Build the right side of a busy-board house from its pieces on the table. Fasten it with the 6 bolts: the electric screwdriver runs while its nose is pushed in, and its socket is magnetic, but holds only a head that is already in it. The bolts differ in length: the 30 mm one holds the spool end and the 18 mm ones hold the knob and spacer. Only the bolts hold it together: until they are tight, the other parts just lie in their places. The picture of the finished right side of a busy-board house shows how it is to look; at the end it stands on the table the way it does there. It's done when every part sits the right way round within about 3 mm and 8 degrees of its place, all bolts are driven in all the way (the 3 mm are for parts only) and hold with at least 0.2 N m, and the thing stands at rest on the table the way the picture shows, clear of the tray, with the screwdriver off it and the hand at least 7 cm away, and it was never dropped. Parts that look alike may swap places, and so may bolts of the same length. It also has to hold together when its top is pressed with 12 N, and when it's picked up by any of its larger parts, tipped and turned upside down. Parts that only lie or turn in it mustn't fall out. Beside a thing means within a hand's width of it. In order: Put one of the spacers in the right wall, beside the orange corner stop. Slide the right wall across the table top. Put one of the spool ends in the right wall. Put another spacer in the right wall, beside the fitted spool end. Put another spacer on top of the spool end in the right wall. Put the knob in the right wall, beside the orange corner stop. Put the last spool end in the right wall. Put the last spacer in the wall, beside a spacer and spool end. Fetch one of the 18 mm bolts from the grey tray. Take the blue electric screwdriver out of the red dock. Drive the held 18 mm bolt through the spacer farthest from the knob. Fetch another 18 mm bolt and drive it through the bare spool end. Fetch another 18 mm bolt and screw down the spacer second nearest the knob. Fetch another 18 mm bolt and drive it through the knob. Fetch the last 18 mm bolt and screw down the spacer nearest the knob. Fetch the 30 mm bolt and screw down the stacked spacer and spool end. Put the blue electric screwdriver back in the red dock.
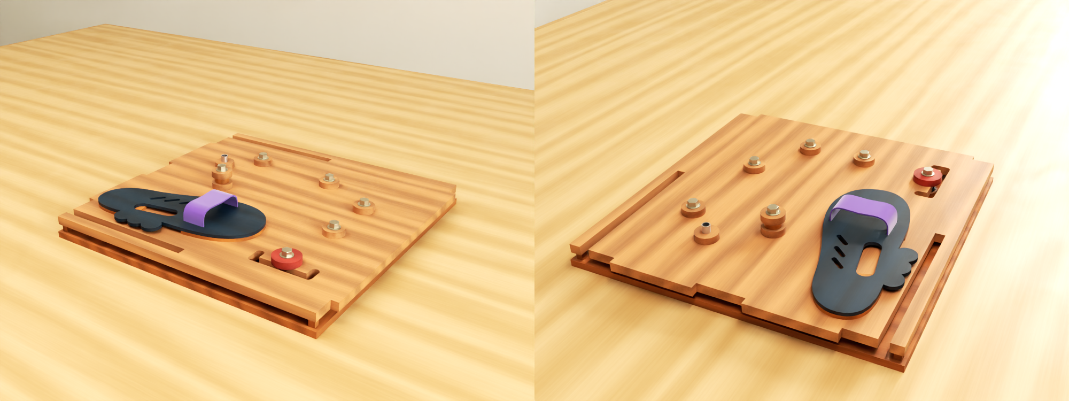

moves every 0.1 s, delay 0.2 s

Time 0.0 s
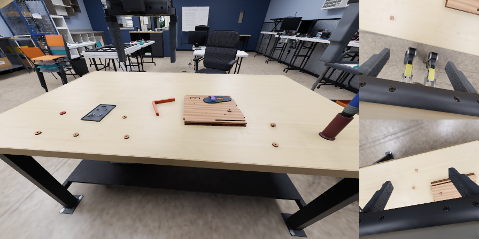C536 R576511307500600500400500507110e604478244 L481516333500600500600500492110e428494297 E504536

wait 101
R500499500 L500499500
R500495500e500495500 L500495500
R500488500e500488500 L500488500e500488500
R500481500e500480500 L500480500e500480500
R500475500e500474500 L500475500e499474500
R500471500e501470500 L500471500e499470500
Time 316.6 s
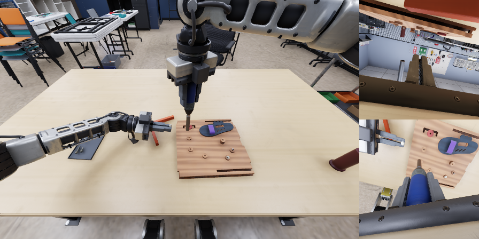C547 R505560326500600500586500551032e576512304 L492600333598519502498500600004e397564279 E500547

R480503509
R491502505
hold
hold
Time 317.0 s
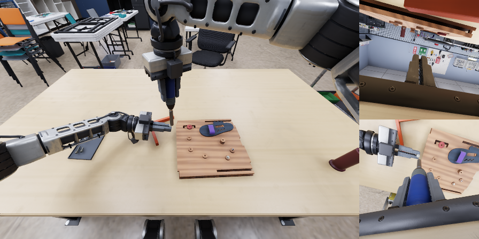C547 R492560331499600501586500551032e561511306 L492600333598519502498500600004e397564279 E500547

hold
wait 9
R500500500
R498502504
R497505508
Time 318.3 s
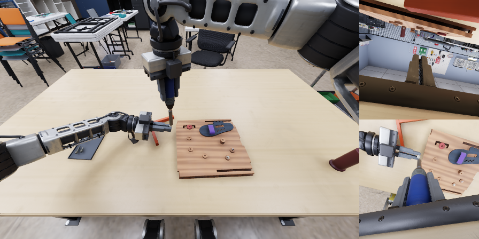C547 R492560331499600502586500551032e561512306 L492600333598519502498500600004e397564279 E500547

R498505507
R499504503
L500499500
hold
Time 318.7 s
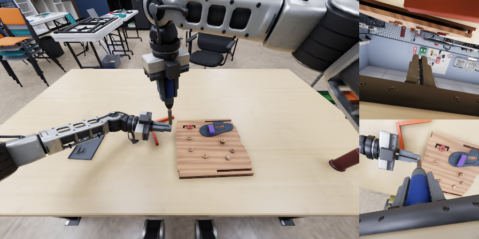C547 R491562334499600501586500551032e559513306 L492600333598519502498501600004e397564279 E500547

R500500500
hold
hold
hold
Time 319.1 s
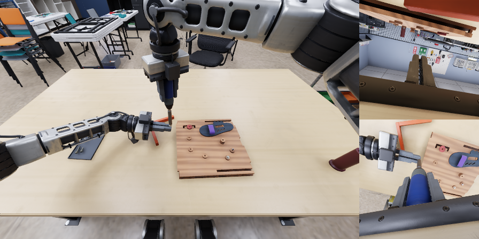C547 R491563334499600502586500551032e559513307 L492600333598519502498500600004e397564279 E500547

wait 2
R500499499
R500500498
R500503499
R500505500
R500506500
R500507500
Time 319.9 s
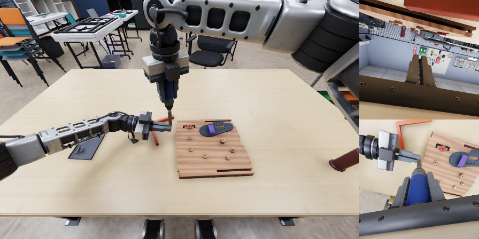C547 R491563333499600502586500551032e559513307 L492600333598519502498501600004e397564279 E500547

R500506500
hold
hold
hold
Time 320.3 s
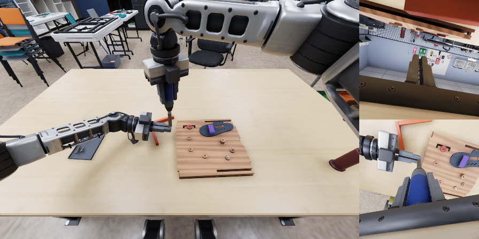C547 R491565333499600502586500551032e559514307 L492601333598520502498501600004e397564279 E500547

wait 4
R500503499
hold
hold
hold
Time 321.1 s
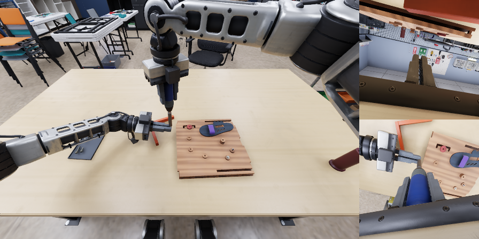C547 R491565333499600502586500551032e559514307 L492601333598520502498500600004e397564279 E500547

hold
hold
hold
hold
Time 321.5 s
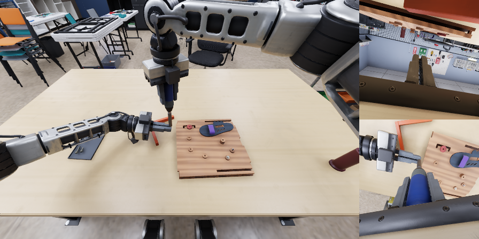C547 R491565333499600502586500551032e559514307 L492601333598520502498500600004e397564279 E500547

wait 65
R500501500 L500499500500500499515
R500498500 L500499500500500499511
R500496499
hold
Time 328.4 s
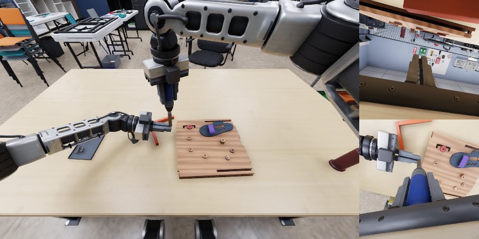C547 R491565333499600502586500551032e559514307 L492601334598519502498500600004e397564279 E500547

hold
hold
R500496500 L496501499
R502489498 L487499499e493493497
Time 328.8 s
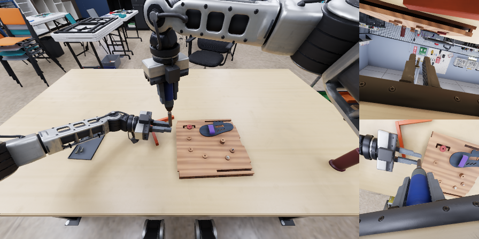C547 R491565333499600502586500551032e559514307 L492600334598519502498500600015e397564279 E500547

R508485494 L474498499501500503500
R520489487 L458499499505501511500
R530497479 L447500498509503519500
R536502474 L443500500511505524500
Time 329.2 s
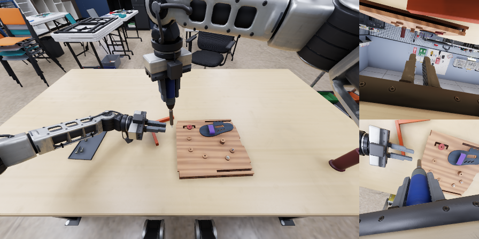C547 R494561331499600502586500551032e561512306 L484600333598522503498499600015e394562277 E500547

R538506471e542500489 L442502502512507526500
R539511471 L441503501512508528500
R539515473 L441504499511509528500
R537520475 L440504499510510528500e490475491
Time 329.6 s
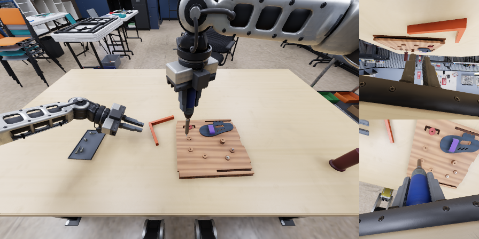C547 R509562320498600502586500551032e577512303 L459600333584554502509483598015e384548272 E500547

R532522479 L439506500509511528500
R521520486 L439505501508513528500
R511515492 L439506500507514528500
R504508497 L437507501505514529500
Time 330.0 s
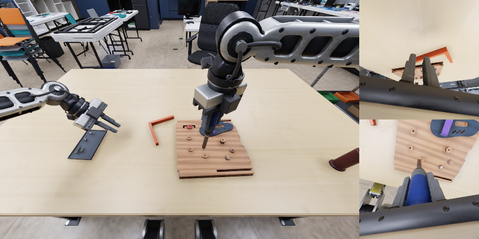C547 R523571311499600502586500551032e594516297 L434602333556583501532477592015e379538267 E500547

L437508501504514528500
L440508502502513526500
L447510501501512523500
L462512502501508515500e501497503
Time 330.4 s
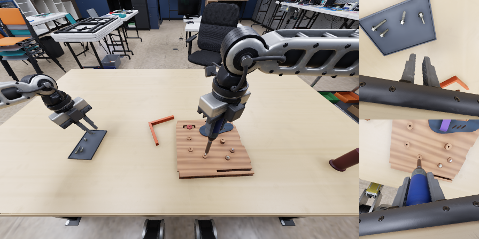C547 R525574310499600502586500551032e597518295 L407605333519598500557489582015e378534265 E500547

L478512501500504507500
L491507501
hold
L500500500
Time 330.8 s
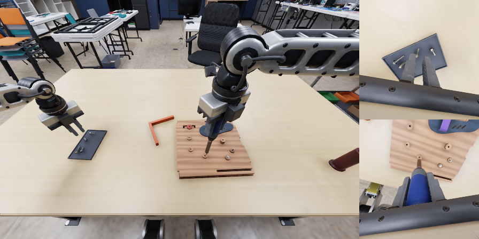C547 R525574310499600502586500551032e597518295 L393609333501600500565499576015e378534266 E500547

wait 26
L500501500500500500495
R501501501 L500507500
R501503501 L500516500
R500505502 L500520500
R499504502 L500519500
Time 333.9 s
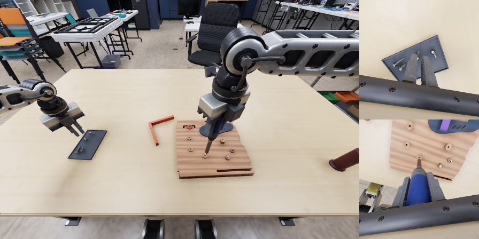C547 R525575310499600502586500551032e597518295 L393611334501600500565500576010e378534266 E500547

R499504501 L500515500
R500503500 L500510500
R500502500 L500505500
L500502500
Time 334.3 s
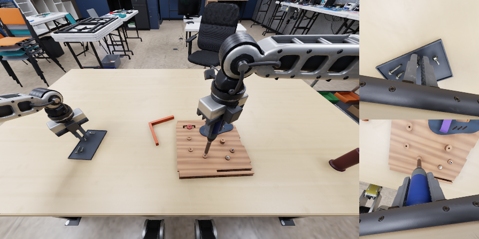C547 R525577310499600502586500551032e597519296 L393619333501600500565500576010e379537268 E500547

hold
L500501500500500500490
hold
hold
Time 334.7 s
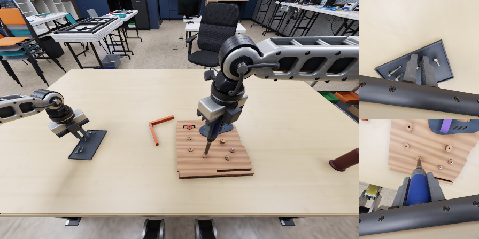C547 R525577311499600502586500551032e597520296 L393620334501600500565500576010e379537268 E500547

hold
hold
hold
hold
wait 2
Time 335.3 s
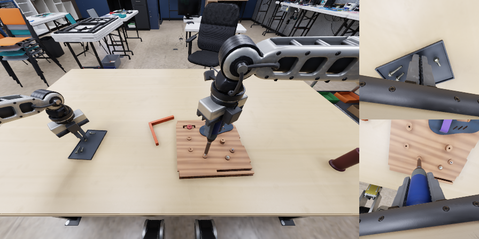C547 R525577311499600502586500551032e597520296 L393620333500600499565500576004e379537268 E500547

L503500502
L507500505501500500514
L508501505501500500506
L503500502500500500500
L500500500
hold
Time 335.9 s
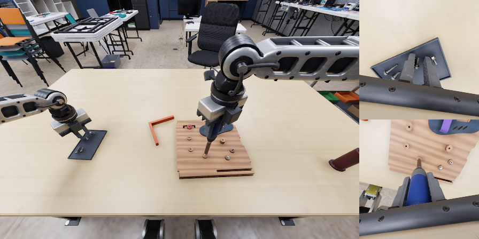C547 R525577310499600502586500551032e597520296 L395620335500600500565500576014e380537269 E500547

hold
hold
L500501499
L500503499500500500490
